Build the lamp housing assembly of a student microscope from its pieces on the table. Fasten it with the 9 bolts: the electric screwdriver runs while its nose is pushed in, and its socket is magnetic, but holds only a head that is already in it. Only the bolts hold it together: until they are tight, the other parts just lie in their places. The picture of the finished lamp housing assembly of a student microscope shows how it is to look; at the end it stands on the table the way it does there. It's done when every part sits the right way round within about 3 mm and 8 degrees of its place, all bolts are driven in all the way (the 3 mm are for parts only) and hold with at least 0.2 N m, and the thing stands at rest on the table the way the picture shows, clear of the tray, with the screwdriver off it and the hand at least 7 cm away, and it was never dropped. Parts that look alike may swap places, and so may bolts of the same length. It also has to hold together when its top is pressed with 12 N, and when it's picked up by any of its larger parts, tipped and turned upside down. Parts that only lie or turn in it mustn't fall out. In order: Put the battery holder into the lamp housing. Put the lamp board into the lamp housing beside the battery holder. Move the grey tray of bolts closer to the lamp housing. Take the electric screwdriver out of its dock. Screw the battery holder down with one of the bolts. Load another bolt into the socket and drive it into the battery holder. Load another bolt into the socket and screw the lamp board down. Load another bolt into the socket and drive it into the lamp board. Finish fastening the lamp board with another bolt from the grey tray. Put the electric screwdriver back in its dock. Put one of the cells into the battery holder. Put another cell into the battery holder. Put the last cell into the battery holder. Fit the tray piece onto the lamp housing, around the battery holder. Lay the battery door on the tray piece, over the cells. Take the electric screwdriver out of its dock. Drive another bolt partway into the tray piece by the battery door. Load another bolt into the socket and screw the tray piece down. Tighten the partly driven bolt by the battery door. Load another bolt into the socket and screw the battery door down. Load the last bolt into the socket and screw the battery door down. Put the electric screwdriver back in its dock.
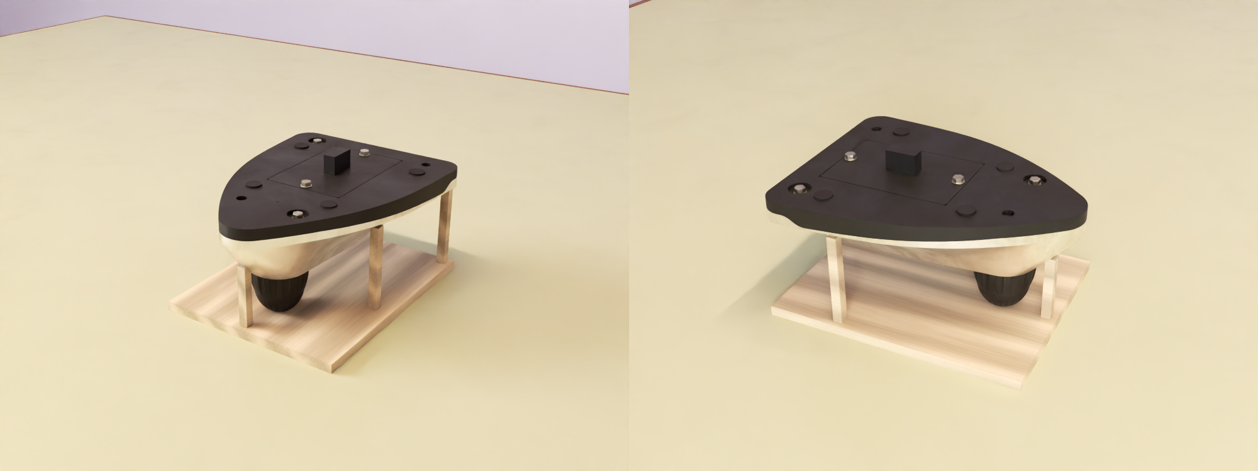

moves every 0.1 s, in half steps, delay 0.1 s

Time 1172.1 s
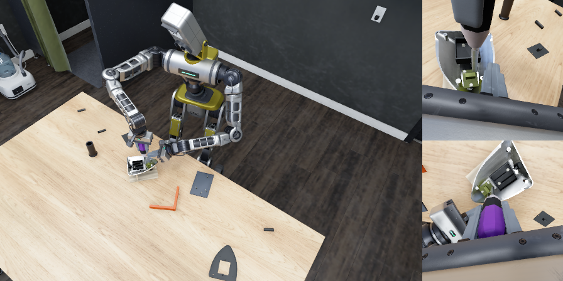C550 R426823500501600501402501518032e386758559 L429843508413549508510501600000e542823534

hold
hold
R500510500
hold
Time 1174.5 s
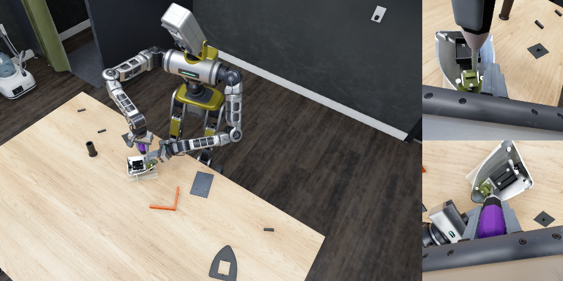C550 R426823500501600501402501518032e386758559 L429843508413549508510501600000e542823534

R500508500
R498510500
hold
hold
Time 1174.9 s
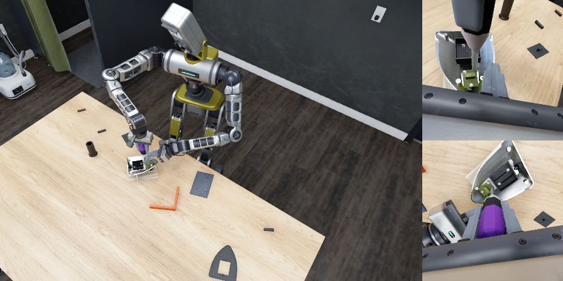C550 R426824500501600501402501518032e385758559 L429843508413549508510501600000e542823534

R500508500
hold
hold
hold
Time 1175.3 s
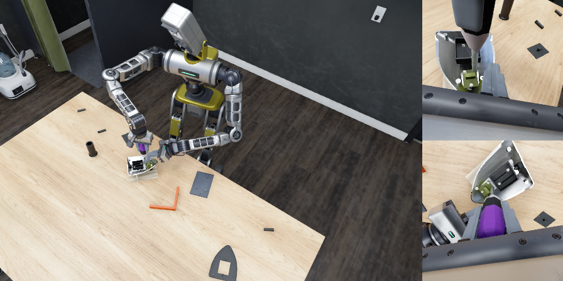C550 R426824500501600501401501517032e385758559 L429843508413549508510501600000e542823534

hold
hold
hold
hold
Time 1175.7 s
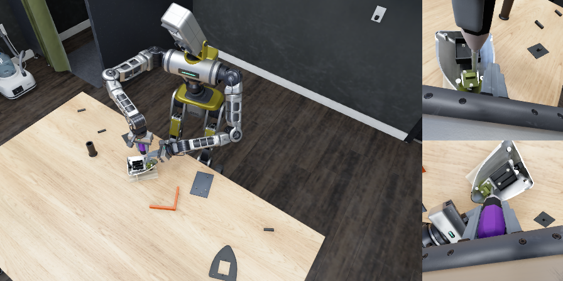C550 R426824500501600501402501518032e385758559 L429843508413549508510501600000e542823534

hold
hold
hold
hold
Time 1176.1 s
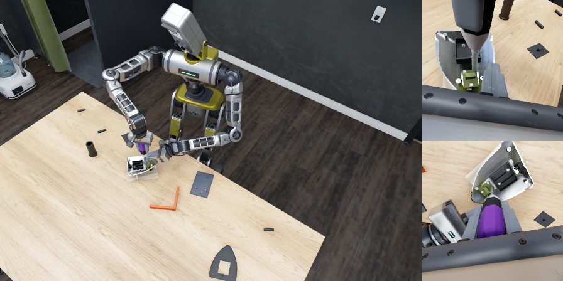C550 R426824500501600501402501518032e385758559 L429843508413549508510501600000e542823534

hold
hold
hold
hold
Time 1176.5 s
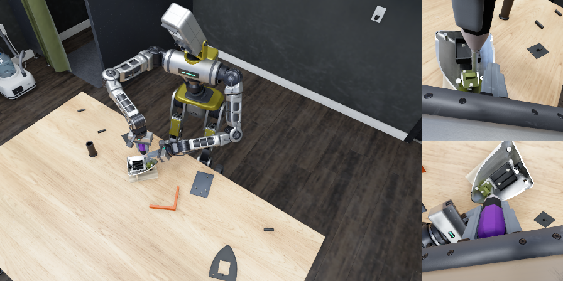C550 R426824500501600501402501518032e385758559 L429843508413549508510501600000e542823534

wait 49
R500510500
hold
hold
L500502500
R500508500 L502504500
R500506500 L502506500
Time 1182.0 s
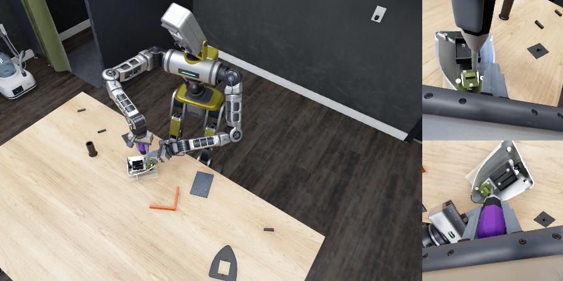C550 R426824500501600501402501518032e386758559 L429843508413549508510501600000e542823534

L500508500
R500504500 L500512500
R500502500 L500512500
R500500500 L502510500
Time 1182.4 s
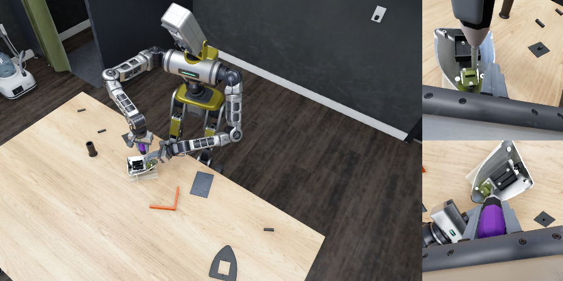C550 R426823500501600501402501518032e386758559 L429845508413549508510501600000e542824534

R500500500e500494500 L502512500
R500498500 L502514500
R500494498
R500486498
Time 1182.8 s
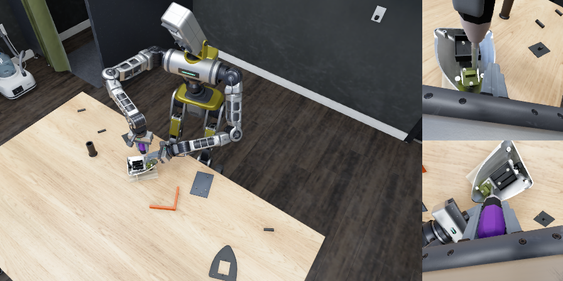C550 R426823500501600500402501518032e385757559 L429845508412548508510501600000e542823535

R500472500
R498460502500498500500
R494458502
R484456503500492500500
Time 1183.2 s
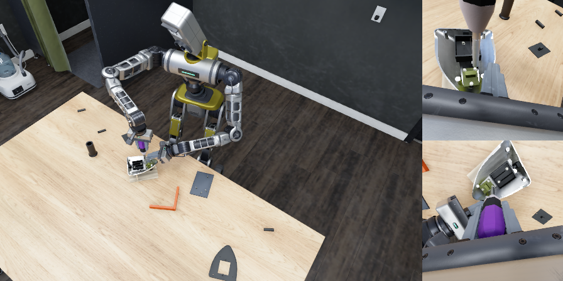C550 R426819500501600501402501518032e385755559 L429845508412547508510501600000e542823535

R470454509500482500500
R451454516500472500500 L504510502e506502494
R431454521500460500500e466480541 L506504502
R417460525500452500500 L508494502
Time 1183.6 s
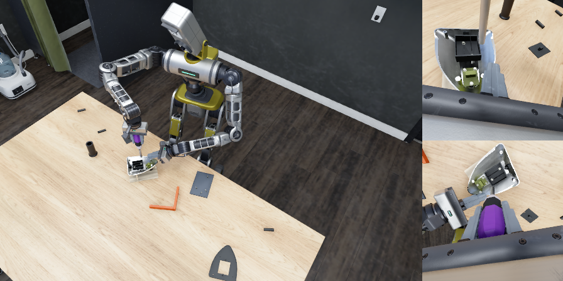C550 R419808503501600500400501504032e381751564 L429845508412548508509501600000e542823534

R413468530500448500500 L508480500
R409476530500446500500 L508470498
R405482528500444500500e468498549 L510470498
R403486528500444502500 L508476500
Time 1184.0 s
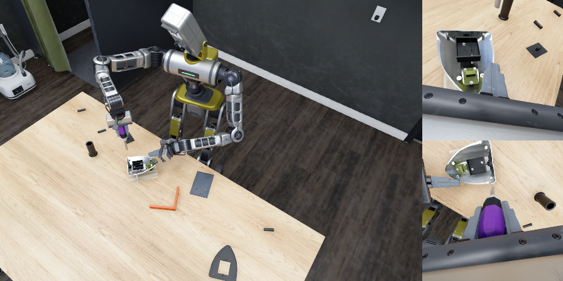C550 R402802508501600500404501471032e372750575 L431842508413549508510501600000e544823533

R403488532500444502500 L506484500
R403492532500442500500 L502490500
R403498530500442500500e480504539
R405504528500444502500 L500500500
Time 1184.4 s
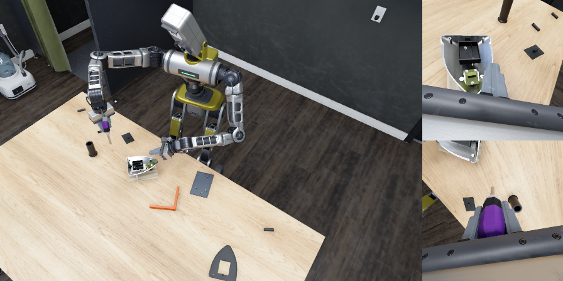C550 R381799514500600500425500433032e366751586 L432838508413549508510501600000e545822532

R407510528500444502500
R415518528500448500500
R425520525500454500500
R445516518500466502500
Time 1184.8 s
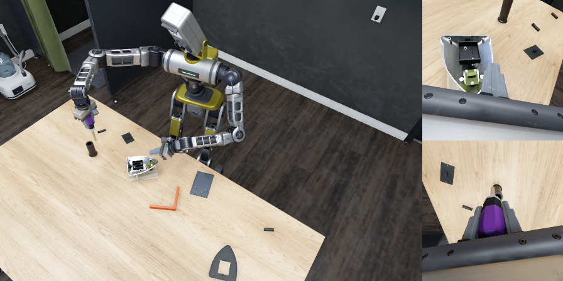C550 R357801521500600500464500407032e363753593 L432837508413549508510501600000e545821532

R464512511500478502500
R482506507500488502500
hold
R500498500500498500500
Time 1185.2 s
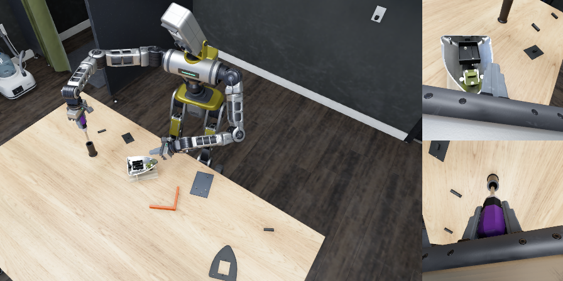C550 R348805524499600500482500402032e362755595 L432837508413549508510501600000e545821532

hold
hold
hold
hold
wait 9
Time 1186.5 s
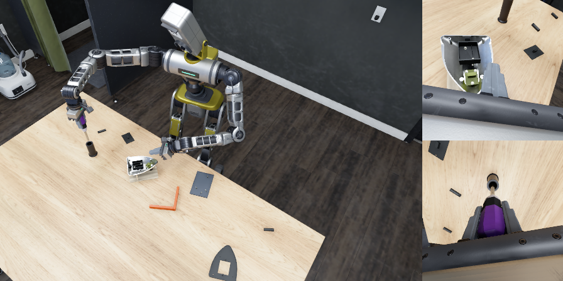C550 R348805524499600500483500401032e362755595 L432837508413549508510501600000e545821532

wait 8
R500500500
R500506500
R500516500
R498532498
R498548498e500512498
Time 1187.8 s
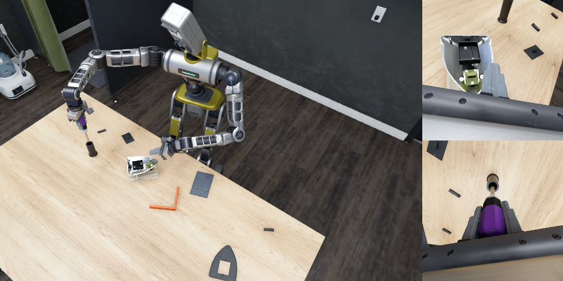C550 R348808524499600500483500401032e362756595 L432837508413549508510501600000e545821532

R500558500
R502560500
R500562500
R500560500
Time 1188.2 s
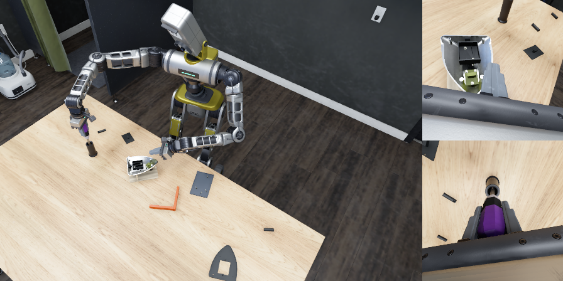C550 R348819523499600500483500401032e362760594 L432837508413549508510501600000e545822532

R500550500
R500538500
R500526500
R500516500
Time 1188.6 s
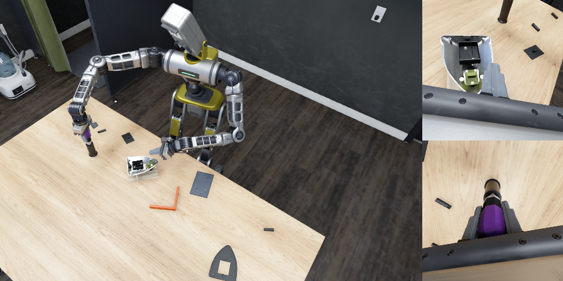C550 R348832523499600500483500402032e362765593 L432837508413549508510501600000e545822532

R502508500
R502504498
hold
hold
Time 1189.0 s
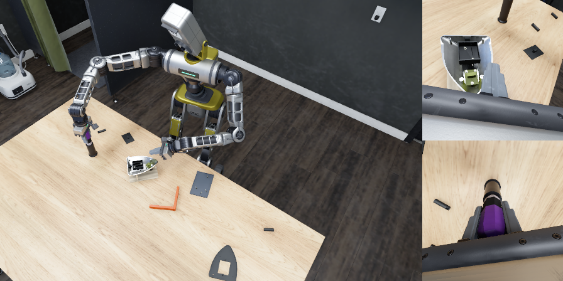C550 R348833524499600500483500402032e362765593 L432837508413549508510501600000e545822532

hold
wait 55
R502504498500500498518
R502506498 L506498498498500498500
L518496497496502494500
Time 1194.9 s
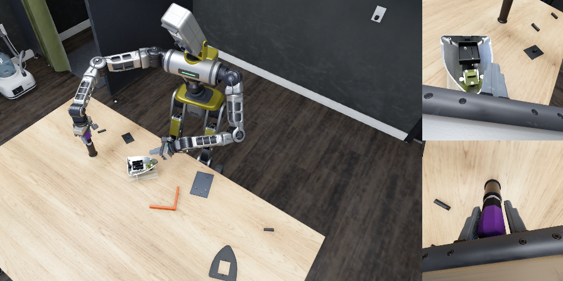C550 R348834523499600501483501402050e362766593 L432837508413549508510501600000e545822532

L536488498492504490500
L554482496487508485500
L574478493483512479500
L588472492479516473500
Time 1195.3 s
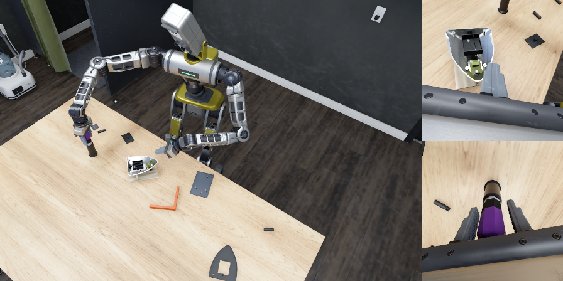C550 R348834523500600500483500402050e362766593 L442834507419558507514508599000e551819530

R500498500 L594470494479518471500
R500494500e498490502 L596470494479518471500
R500484500 L596470494481518471500e555442478
R500472500 L598468494483520471500
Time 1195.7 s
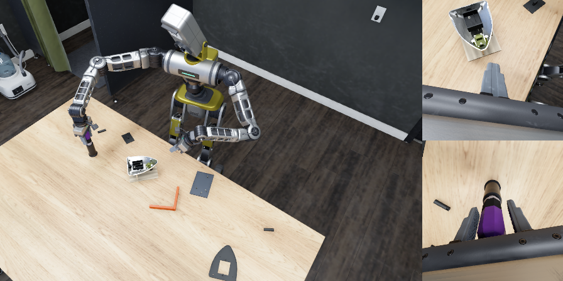C550 R348833523500600500483500402050e362765593 L463828506434575506530519594000e563809524

R498458500 L600466494483522471500
R498448502 L600468494485524471500
R500438500 L600466492485524471500
R502436498 L600466492487524469500
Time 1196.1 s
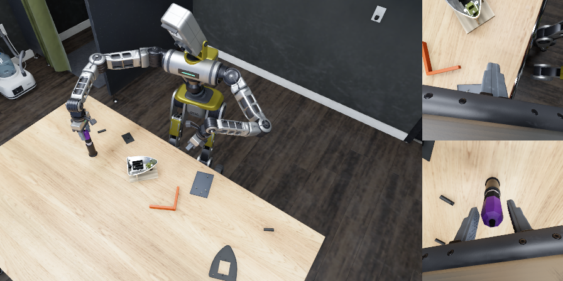C550 R348823523500600500483500402050e362761594 L485820504453588504549522585000e575796522

R498436502500498500500 L598466492489524468500
R494436508500496500496 L598464490491524470500
R485442521500488500500 L600464490491526470500
R474450537500478500495 L600464492493526468500
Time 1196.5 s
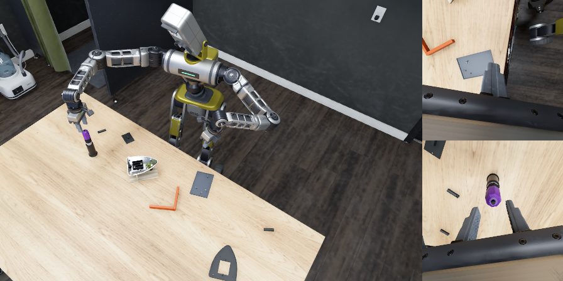C550 R347809525500600500485500401046e362757595 L507813502475597502567516572000e583786523

R462470554500470500500 L592466492495524470500e531454513
R451496564500462500496 L580470493495520474500
R447524568500460500500 L560478495497516480500e521468513
R449548566500460498500 L538486496499510488500
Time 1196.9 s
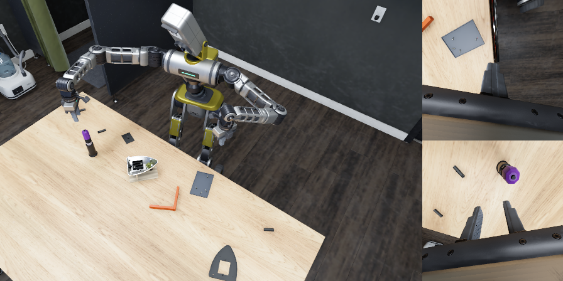C550 R338804537499600499510500401037e360756604 L526806501495600500580504560000e590776527

R451564562502462500500 L520494497500506494500
R454574560502466500495 L508498500500502496500
R460578554500468500500
R464582550498472500496
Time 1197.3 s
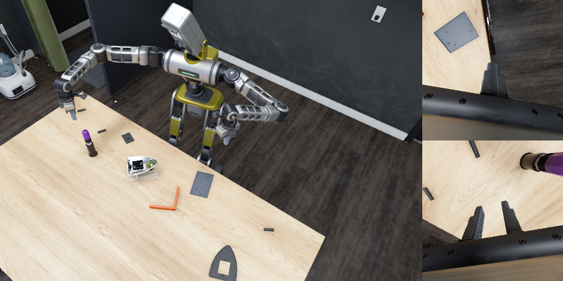C550 R327819550500600500537500407032e358760614 L530804501500600500583500556000e592773528

R468588543500476500500
R470592537500478500495
R473588531500480500500
R479578527500484500500
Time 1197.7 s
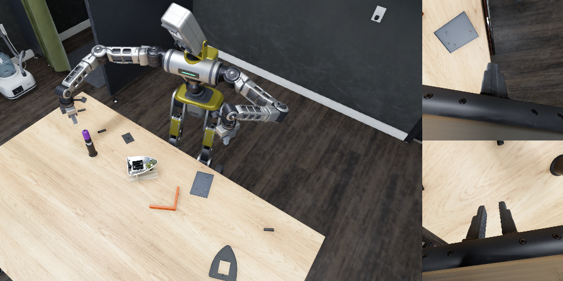C550 R320839559500600500554500416023e358765618 L529804501500600500583500557000e592773528

R487560519498490500500
R492540510498494502500e500504492
R496520504500496502500
R498506502
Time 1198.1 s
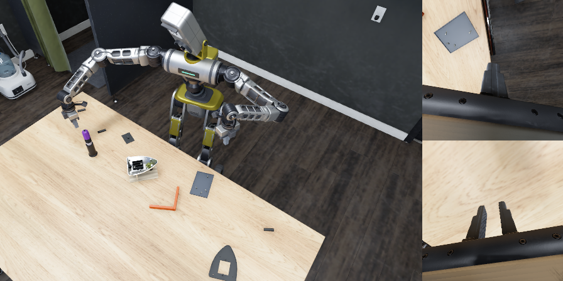C550 R317850563500600499560500420023e359769617 L529804501500600500582500557000e592773528

hold
L500500500
hold
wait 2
R498500506500502500500 L496500498 B500500492
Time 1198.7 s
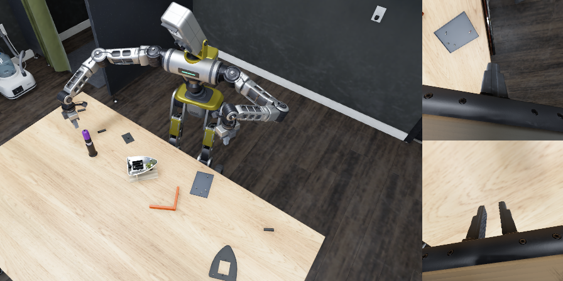C550 R317851563500600500560500420023e359769616 L529804501500600500582500557000e592773528

R493500526500504500500 L484500495500504500500 B500500476
R486502557500508500500 L464500490500510500500 B500500459
R487502575500512498500 L451500488500514500500 B500500447
R493500570500512498500 L454500490500512500500 B500500441
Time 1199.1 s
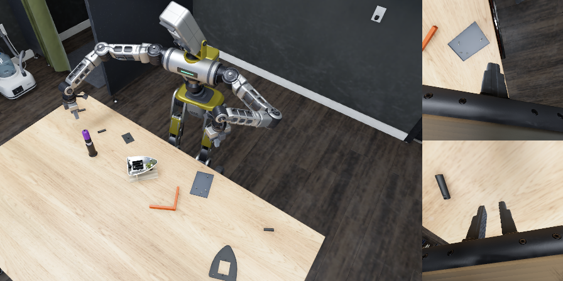C550 R312851587499600500549500413023e360768629 L514804496500600500590500544000e582774518

R498498546500508500500 L470500495500506500500 B500500443
R501500514 L492500498 B500500453
R499500476500496500500 L516500499500496500500 B500500469
R497500440500490500500 L538500500500490500500 B500500487
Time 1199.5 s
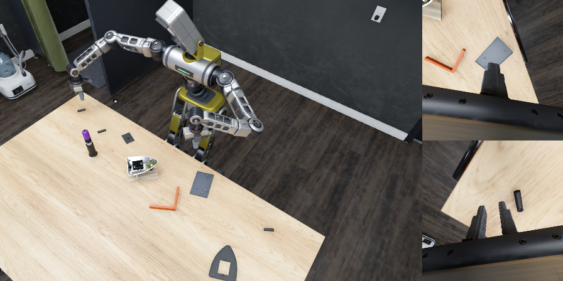C550 R312851622500600500531500405023e368767658 L492804494500600500596500527000e559776501

R497498420500488500500 L550500502500488502500
R497498430500488500500 L546500502500490502500
R498500458 L528500503500494500500
R499502482 L512500501
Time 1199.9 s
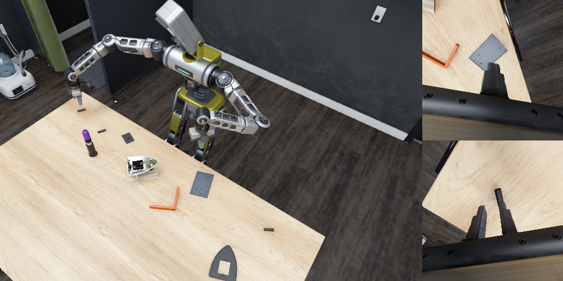C550 R311851610500600499537499407023e366769651 L500804494499600500595500533000e566774504

R498500492500498500500 L504500500500498500500
hold
R500500500
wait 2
R500500500
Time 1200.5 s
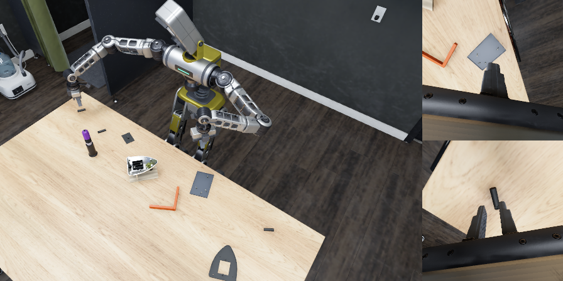C550 R311851609500600499538499407023e365769649 L500804494499600500594500534000e568773505

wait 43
R500502498
R498504496
R498506494
R498508494
R498508494
